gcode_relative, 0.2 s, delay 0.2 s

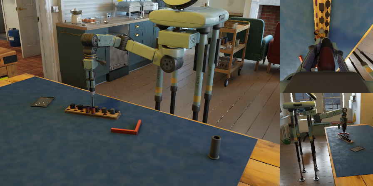R 592 -313 176, -1 1 -100, -94 -35 1, 30. Base. Camera 1690 680 707, -79 -49 -37, -53 85 2

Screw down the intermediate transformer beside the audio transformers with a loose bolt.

G91 G1 X0.0 Y0.0 Z0.0 A0.0 B0.0 C0.0 S0.7
